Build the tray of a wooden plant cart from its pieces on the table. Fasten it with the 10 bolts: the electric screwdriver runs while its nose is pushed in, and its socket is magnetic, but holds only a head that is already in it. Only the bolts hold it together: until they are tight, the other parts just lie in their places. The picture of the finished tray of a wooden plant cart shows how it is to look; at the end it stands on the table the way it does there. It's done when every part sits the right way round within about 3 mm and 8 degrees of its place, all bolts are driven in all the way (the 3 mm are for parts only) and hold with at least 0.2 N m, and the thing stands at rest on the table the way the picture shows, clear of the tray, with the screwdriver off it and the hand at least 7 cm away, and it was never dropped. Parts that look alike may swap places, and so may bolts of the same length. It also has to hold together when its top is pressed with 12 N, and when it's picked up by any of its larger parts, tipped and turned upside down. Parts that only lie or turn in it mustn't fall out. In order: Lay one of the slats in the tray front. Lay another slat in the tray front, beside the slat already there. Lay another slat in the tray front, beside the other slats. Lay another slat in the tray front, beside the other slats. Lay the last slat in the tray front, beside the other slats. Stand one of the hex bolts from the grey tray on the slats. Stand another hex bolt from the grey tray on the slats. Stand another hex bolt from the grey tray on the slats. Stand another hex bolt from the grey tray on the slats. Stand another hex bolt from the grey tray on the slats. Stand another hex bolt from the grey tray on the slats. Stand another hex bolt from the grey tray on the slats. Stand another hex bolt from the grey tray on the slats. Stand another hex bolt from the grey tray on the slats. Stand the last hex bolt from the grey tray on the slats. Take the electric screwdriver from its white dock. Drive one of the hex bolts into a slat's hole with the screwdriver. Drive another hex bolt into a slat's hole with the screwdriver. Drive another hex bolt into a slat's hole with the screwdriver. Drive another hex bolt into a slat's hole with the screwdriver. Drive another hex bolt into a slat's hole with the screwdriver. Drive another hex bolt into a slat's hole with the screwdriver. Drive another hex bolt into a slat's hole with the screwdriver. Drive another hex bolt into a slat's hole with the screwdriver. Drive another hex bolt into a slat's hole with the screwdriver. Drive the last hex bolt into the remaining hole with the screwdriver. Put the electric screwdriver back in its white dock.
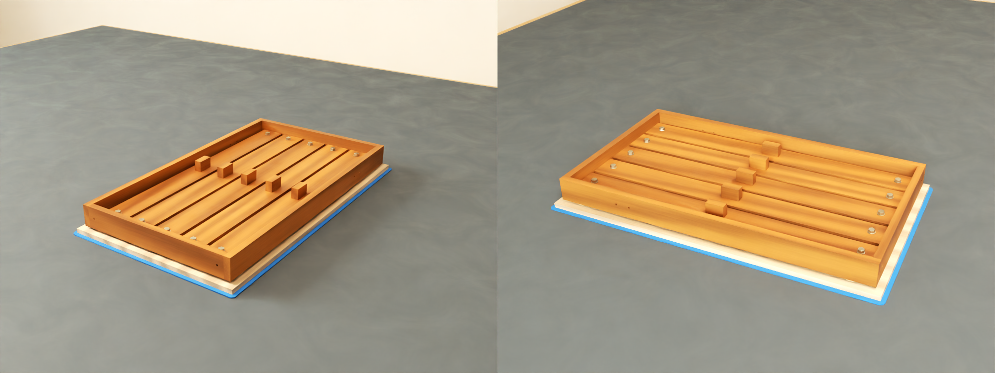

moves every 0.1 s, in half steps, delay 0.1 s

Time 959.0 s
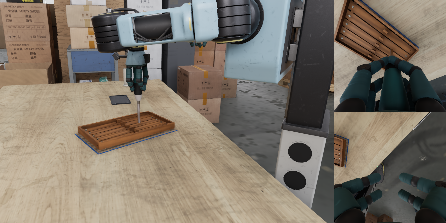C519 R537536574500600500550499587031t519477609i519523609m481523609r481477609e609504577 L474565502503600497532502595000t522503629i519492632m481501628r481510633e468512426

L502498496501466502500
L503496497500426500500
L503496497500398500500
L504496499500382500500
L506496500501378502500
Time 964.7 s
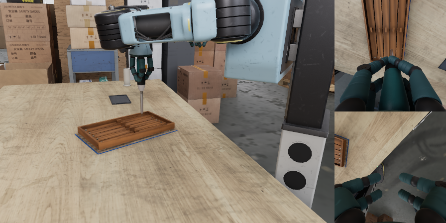C519 R537536574500600501550499587031t519477609i519523609m481523609r481477609e609504577 L478557509503600500438502579000t522503629i519492632m481501628r481510633e469510431

L531498584
L527498567503498500500
L517496541
L510496521
hold
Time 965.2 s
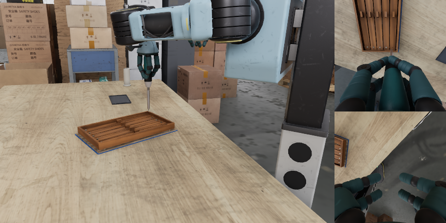C519 R537536574500600500549499587031t519477609i519523609m481523609r481477609e609504577 L483557523504600500438503578000t522503629i519492632m481501628r481510633e475509445

hold
hold
hold
hold
hold
hold
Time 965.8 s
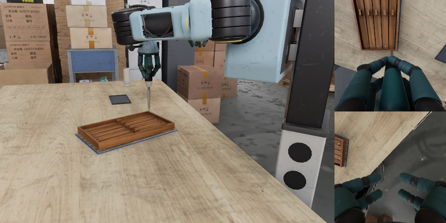C519 R537536574500600500550499587031t519477609i519523609m481523609r481477609e609504577 L483557523503600500437502578000t522503629i519492632m481501628r481510633e476509446

hold
Lr499477488
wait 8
Lr499478489
Lr499478489
Lr499478489
hold
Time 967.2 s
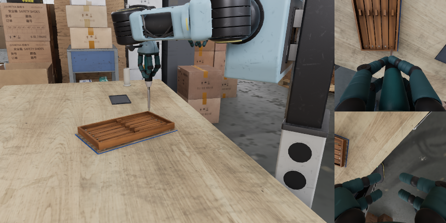C519 R537536574500600500550499587031t519477609i519523609m481523609r481477609e609504577 L483557523503600500437502578000t522503629i519492632m481501628r481510633e476509446

Lt497491495
Lr499478489
hold
Lr499478489
Lr499478489
Lr499478489
Lr499478489
Lr499478489
